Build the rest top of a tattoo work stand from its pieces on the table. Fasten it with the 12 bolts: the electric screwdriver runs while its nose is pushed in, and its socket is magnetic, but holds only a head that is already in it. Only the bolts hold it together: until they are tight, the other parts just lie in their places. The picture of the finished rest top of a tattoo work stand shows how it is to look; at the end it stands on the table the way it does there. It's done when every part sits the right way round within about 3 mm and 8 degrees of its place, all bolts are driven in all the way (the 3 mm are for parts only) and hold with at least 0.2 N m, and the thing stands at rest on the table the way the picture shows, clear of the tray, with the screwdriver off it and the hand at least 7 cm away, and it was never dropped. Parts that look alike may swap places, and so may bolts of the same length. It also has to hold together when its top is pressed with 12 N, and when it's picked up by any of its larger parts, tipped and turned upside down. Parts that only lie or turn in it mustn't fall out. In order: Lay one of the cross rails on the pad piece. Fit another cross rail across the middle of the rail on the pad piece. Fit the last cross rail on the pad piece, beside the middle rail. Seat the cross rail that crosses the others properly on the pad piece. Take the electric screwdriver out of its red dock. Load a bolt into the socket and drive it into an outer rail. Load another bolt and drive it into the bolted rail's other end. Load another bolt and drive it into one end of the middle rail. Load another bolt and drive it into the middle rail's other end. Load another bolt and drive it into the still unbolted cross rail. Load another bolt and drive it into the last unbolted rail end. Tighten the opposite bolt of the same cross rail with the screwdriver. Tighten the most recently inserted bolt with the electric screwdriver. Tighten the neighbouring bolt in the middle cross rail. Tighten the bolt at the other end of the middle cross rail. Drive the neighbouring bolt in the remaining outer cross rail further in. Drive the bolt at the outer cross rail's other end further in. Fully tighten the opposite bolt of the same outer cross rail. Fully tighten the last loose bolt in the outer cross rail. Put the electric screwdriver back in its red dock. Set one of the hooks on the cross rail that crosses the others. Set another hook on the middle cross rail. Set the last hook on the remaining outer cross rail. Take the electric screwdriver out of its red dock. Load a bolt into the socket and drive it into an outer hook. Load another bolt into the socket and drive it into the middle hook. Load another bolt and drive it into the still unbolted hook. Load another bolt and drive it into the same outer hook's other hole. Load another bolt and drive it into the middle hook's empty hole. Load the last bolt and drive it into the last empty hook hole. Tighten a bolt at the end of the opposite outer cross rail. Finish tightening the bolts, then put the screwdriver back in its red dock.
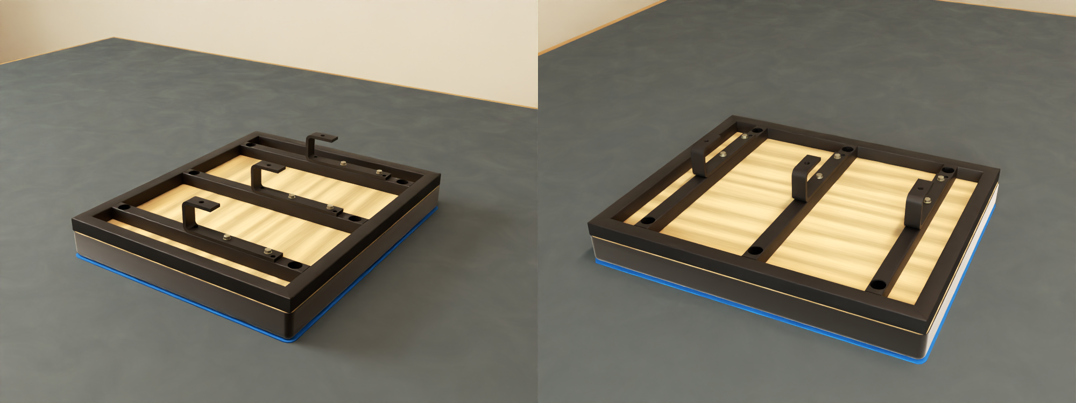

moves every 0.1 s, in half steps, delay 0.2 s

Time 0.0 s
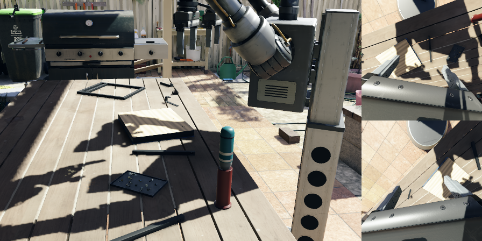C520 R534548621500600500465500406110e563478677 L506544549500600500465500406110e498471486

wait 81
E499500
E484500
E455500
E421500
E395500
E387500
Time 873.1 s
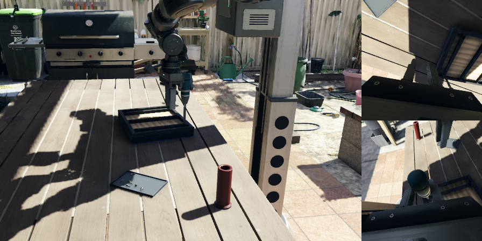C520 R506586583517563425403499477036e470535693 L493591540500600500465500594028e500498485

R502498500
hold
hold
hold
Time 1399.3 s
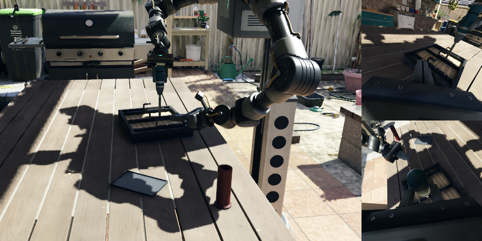C520 R480583602503564423400499495036e469517714 L494606555416521551552500586002e579549482

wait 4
R498492500
R498478500
R500476500
R500482500
hold
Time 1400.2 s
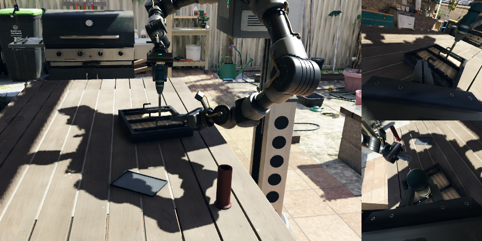C520 R479581602503564423400500496036e469516714 L493606555416521551552500586002e579549482

hold
hold
hold
hold
hold
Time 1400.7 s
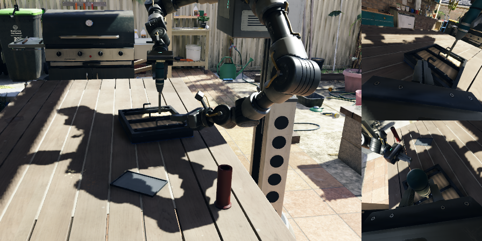C520 R479580602503564423400499496036e468515714 L493606555416521551552500586002e579549482

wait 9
R504496502
R511494505
R521494508
R531494511
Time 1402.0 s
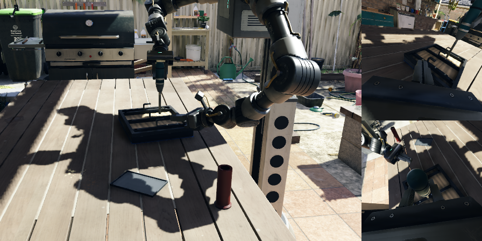C520 R480580602503564423400499495036e468515715 L493606555416521551552500586002e579549482

R542496514
R542498514500502498500
R533500513
R523498508
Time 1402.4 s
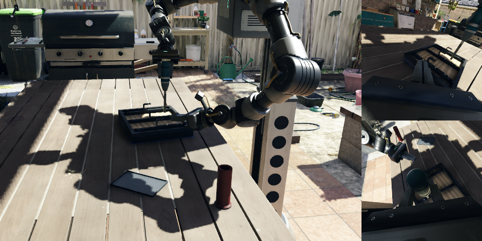C520 R487579604503564423400500496036e470517717 L493606555416521551552500586002e579549482

hold
R504498502
hold
hold
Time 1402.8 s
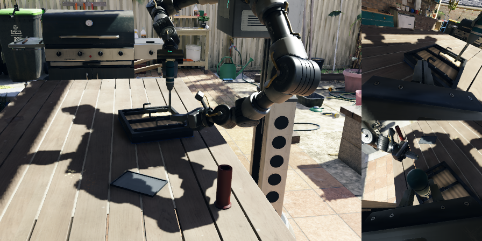C520 R490579605503564423400500496036e470518718 L493606555416521551552500586002e579549482

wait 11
R500502500
R500508500
R500512500
R500514502
R500510502
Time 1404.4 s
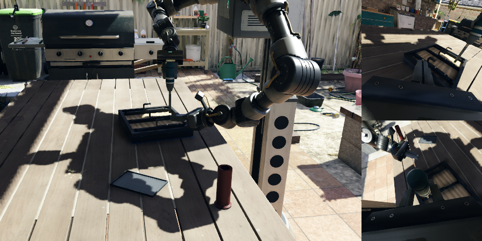C520 R490581605503564423400500496036e471519718 L493606555416521551552500586002e579549482

R500508502
hold
hold
hold
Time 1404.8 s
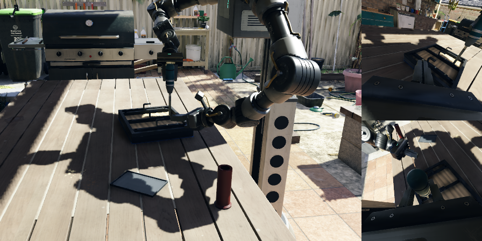C520 R490582606503564423400500496036e472520718 L494606555416521551552500586002e579549482

hold
hold
hold
R500502500
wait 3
R500504500
R500506500
R500510500
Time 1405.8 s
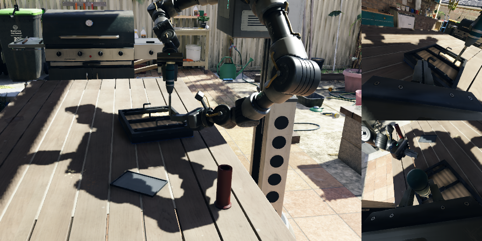C520 R490582606503564423400500496036e472520718 L494606555416521551552500586002e579549482

R500512500
R500512500500502500500
R500510500
hold
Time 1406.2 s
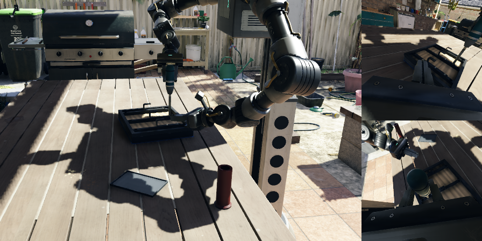C520 R490584606503564423400500496036e472521718 L494606555416521551552500586002e579549482

R500498500500500500500
hold
hold
hold
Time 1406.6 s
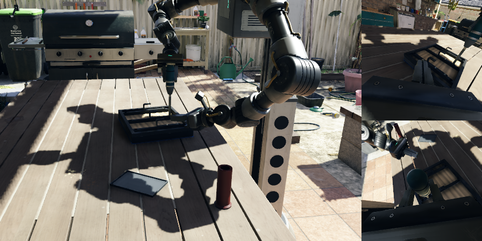C520 R490583606502564423400500496036e472522718 L494606555416521551552500586002e579549482

hold
hold
R500492500
R500478500
R498476500
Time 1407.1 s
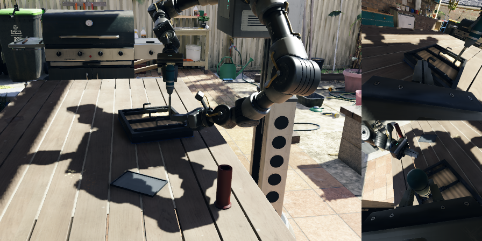C520 R490583606503564423400500496036e472521718 L494606555416521551552500586002e579549482

hold
hold
hold
hold
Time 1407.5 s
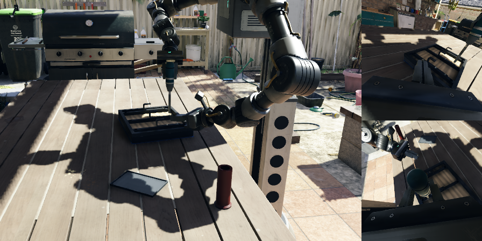C520 R490580606503564423400500496036e471519718 L494606555416521551552500586002e579549482

hold
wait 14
R502494500
R502488500
R500476500
